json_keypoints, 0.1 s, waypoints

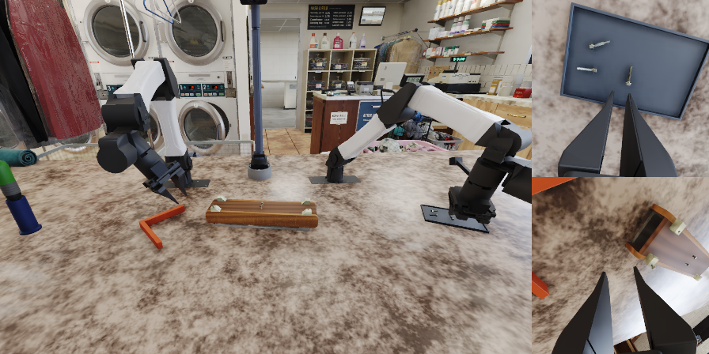R 338 -225 852, -2 55 -83, -62 65 44, 28. L 374 541 797, -21 7 -97, 40 92 -2, 14. Camera 922 -11 1167, -91 4 -41, 5 100 -1
{"right": {"points": [340.0, -290.7, 952.6, 352.8, -240.2, 841.9, 323.4, -209.0, 863.0]}, "left": {"points": [399.1, 531.6, 914.4, 380.8, 556.2, 797.2, 367.1, 525.0, 797.7]}}

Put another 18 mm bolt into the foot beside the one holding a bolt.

{"right": {"points": [340.6, -290.4, 951.8, 353.2, -239.9, 841.0, 323.7, -208.7, 862.3]}, "left": {"points": [397.0, 536.0, 908.6, 375.5, 561.6, 792.1, 362.4, 530.2, 792.6]}}
